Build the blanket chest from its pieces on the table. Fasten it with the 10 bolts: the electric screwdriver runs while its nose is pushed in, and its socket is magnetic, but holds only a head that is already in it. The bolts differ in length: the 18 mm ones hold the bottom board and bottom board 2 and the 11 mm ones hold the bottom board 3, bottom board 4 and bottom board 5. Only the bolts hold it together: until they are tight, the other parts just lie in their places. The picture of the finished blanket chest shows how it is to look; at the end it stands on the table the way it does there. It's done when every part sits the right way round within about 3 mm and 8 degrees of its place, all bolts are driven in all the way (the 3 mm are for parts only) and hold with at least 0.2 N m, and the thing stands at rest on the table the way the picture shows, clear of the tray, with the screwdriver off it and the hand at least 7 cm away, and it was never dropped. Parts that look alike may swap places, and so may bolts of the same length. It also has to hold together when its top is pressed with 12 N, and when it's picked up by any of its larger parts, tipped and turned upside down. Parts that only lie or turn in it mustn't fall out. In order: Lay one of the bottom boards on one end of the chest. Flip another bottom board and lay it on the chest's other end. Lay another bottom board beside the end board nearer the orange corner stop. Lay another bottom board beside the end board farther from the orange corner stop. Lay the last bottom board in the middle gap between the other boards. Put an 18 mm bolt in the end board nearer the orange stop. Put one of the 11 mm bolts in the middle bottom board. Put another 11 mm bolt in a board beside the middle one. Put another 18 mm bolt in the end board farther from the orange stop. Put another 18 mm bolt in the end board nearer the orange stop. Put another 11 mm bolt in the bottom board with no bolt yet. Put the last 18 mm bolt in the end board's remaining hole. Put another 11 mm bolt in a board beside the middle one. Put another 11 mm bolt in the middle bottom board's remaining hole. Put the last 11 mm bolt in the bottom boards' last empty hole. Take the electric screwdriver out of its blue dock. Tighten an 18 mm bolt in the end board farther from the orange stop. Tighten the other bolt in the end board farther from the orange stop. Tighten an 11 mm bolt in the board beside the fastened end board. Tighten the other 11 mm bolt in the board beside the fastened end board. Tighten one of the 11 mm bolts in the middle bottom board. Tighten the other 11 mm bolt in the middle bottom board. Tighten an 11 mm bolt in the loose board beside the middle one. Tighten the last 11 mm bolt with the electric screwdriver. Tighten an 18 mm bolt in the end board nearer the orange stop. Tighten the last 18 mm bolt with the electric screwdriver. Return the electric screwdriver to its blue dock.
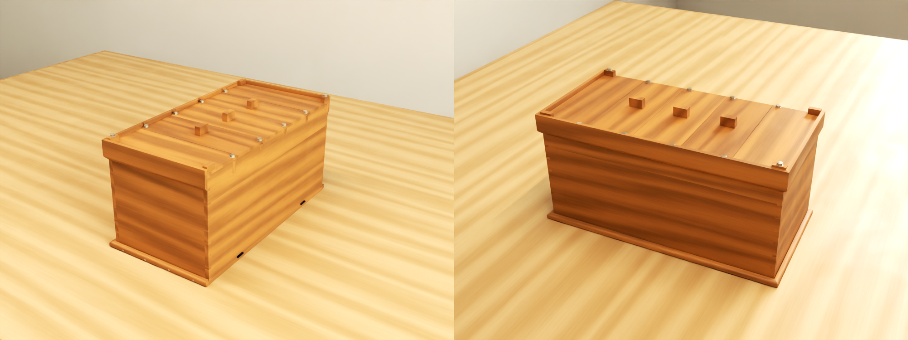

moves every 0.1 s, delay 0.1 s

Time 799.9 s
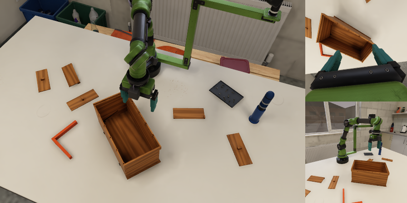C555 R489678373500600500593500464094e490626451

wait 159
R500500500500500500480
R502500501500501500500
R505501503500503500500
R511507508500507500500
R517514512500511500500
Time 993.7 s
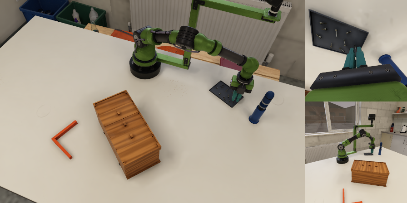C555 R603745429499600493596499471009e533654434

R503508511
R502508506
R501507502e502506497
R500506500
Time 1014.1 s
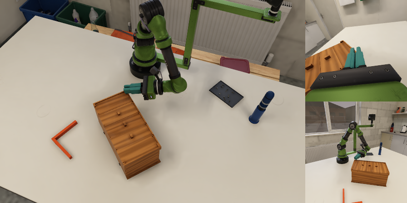C555 R470707413402519505505500600006e499631442

hold
hold
hold
hold
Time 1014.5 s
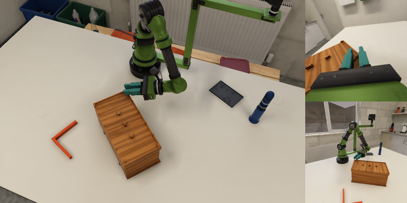C555 R470707413402519505505500600020e499631442

hold
hold
hold
hold
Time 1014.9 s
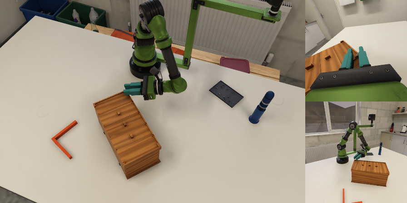C555 R470707413402519505505500600020e499631442

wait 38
R500499500
R500497500
R501494501501500499500
R502493502502499498500
R506496505505498493500
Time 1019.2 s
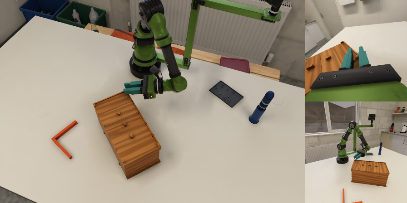C555 R471705413402520505505499600020e499630444

R511500509509498488490
R517506514513496483500
R523512517516494478500
R527515518517492475500
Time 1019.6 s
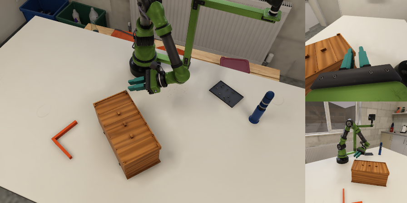C555 R477706418408539504497483598016e497626452

R530516519517490474500
R532516518516488473500
R534516518515487473500
R536516518514485473500
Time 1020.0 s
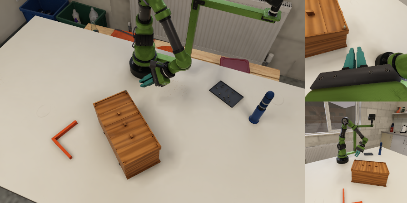C555 R490713426429570505471464589010e494621465

R537515517512484473500
R539514517510483473500
R541514516509482473500
R542514515507481474500
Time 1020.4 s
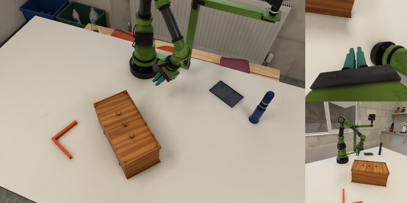C555 R507720433461592505436469570010e495619479

R544514515506480476500
R545513516505479480500
R546513516503478484500
R547513515502478490500
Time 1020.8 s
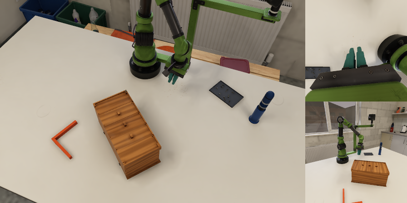C555 R526726440491599506411489544010e495618484

R548513515502477494500
R549512514502477496500
R549511514501477498500
R549511513501478499500
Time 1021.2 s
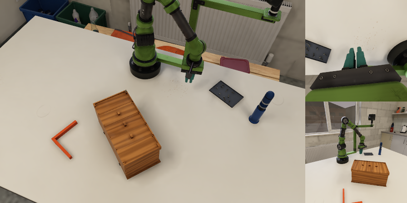C555 R547731447497600506401496510010e498620471

R550512511501479498500
R549513509501479498500
R547513508500480499500
R540513505500484499500
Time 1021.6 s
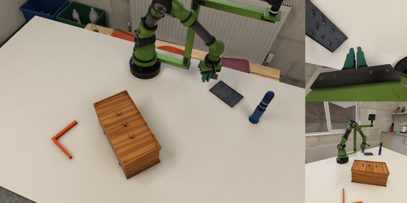C555 R569736452497600507403498477010e510627453

R532514502500488499500
R522513499500492499500
R512510498500496499500
R505505498
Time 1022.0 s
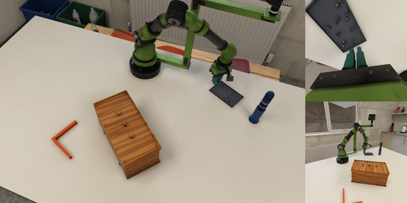C555 R582742453497600507408500461010e522636446

hold
R500500500500500500500
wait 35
R500501499
R501502497
R503503494
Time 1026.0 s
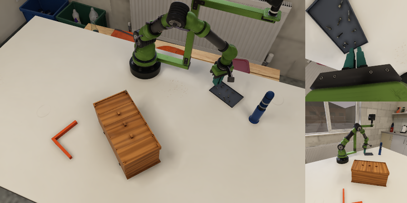C555 R582743452497600506408500461010e523637445

R504505490500501500500
R505507486500502500500
R505508487500502500500
R504509489
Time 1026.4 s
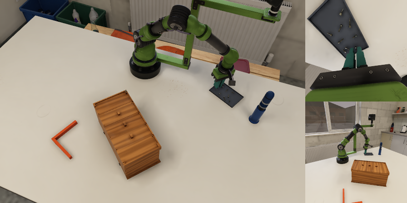C555 R584745448497600507407500462010e524640443

R503509494
R501507498
R500505500
R500504500
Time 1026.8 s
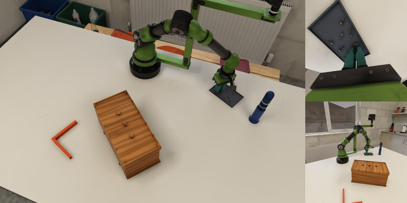C555 R585748445497600507407500463010e526642441

hold
R500502500500500500490
hold
hold
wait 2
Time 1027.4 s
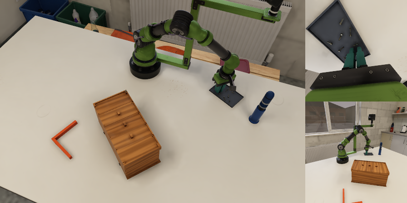C555 R585749445497600506407500463009e526643441

hold
hold
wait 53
R500500500
R500498500
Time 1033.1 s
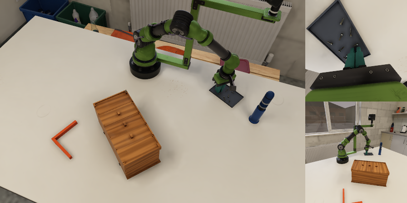C555 R585749445497600506407500463006e526643441

R500493500
R498489499499501500500
R492486495498504503500
R484484489496506505500
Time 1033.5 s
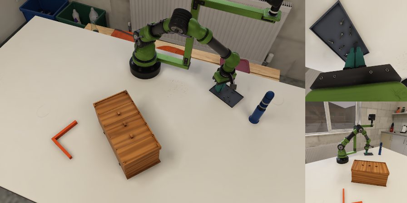C555 R585746445497600506407499464006e525641442

R474483482493510508500
R466483477491513511500
R460483473489515512500e489487511
R456483470487516513500e487490507
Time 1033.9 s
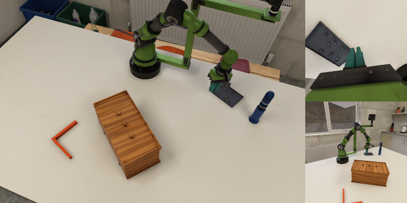C555 R572738436484599496403483481006e521635447

R455482469485517513500
R456482469484517513500
R456482469483516512500
R455482469483515511500
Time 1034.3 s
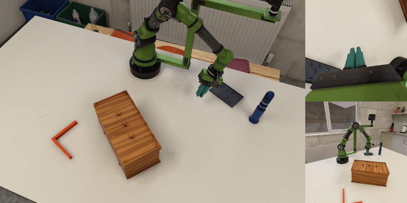C555 R553730422463591481407465512006e516630451

R455481470482515510500
R456480471481514510500
R456479470480513509500
R456479469479513509500
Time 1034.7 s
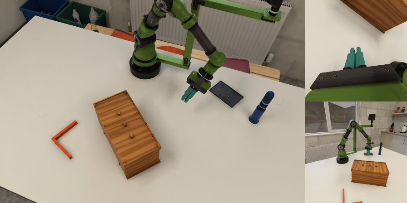C555 R533722409445577468418460542006e513627456

R456479470478512508500
R457479471478510508500
R457479471477510507500
R457480470477509507500
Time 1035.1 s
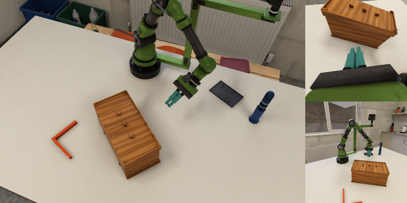C555 R514712396431558456432470567006e510626457

R458481470477508506500
R460483472478507506500
R466488477481505505500
R474493483484503504500
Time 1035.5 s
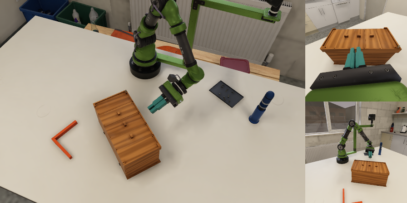C555 R496704383421535449443490582006e509627455

R483498489490502502500
R491502494495501501500
R497503497
hold
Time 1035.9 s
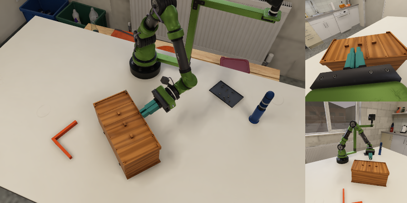C555 R490704379419526447445500584006e510629451

hold
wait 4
R500500500499500500500
hold
hold
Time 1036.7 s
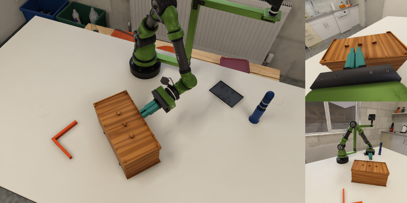C555 R490704379419526447445500584006e510629451

hold
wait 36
R499500502
R496500505
R494501509
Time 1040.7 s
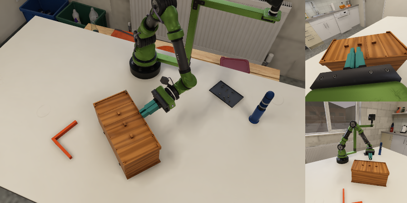C555 R489704380419526447445500584006e510629451

R492501512
R492502512
R493503510
R496504506
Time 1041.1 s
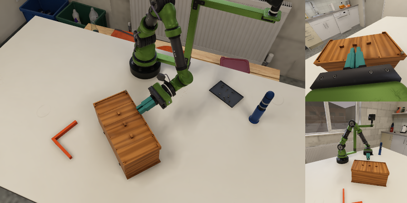C555 R486705384419526447445500584006e508627453

R499505503
R500505501
R500503500
R500502500
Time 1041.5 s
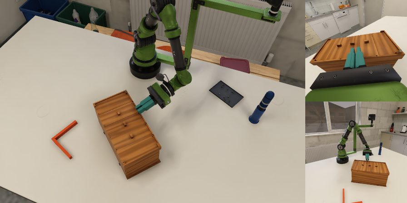C555 R485707385419526447445500584006e509627453

hold
R501500501
R500500501
hold
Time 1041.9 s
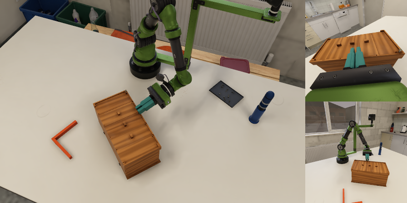C555 R485707386419526447445500584006e509628452

R498500499
hold
R500500498
R501501498
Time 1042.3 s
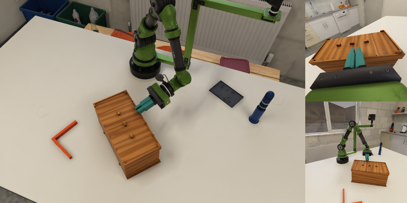C555 R485707385419526447445500584006e509628452

R501501499
R501501500
R502501501
R501501502
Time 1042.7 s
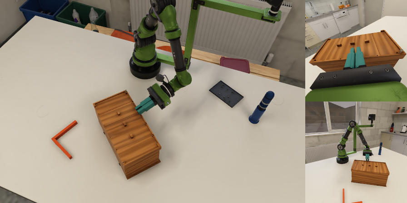C555 R485707385419526447445500584006e509628452

R500501502
hold
R499501501
hold
R499502500
R500502500
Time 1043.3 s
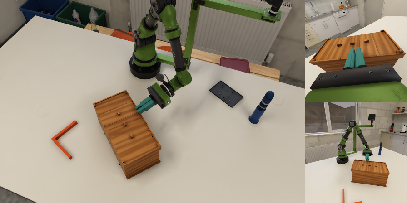C555 R485707386419526447445501584006e509628452

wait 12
R500501500
R500499500
hold
R499499499
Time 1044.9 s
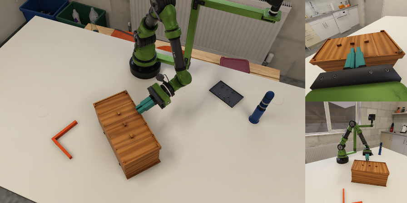C555 R485707385419526447445500584006e509628452

R499500499
R499501499
R500502500
R501501501
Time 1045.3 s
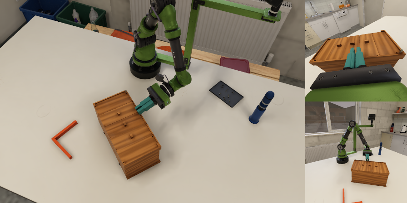C555 R485707385419526447445500584006e509628452

hold
R501501499
R500500498
R499500498
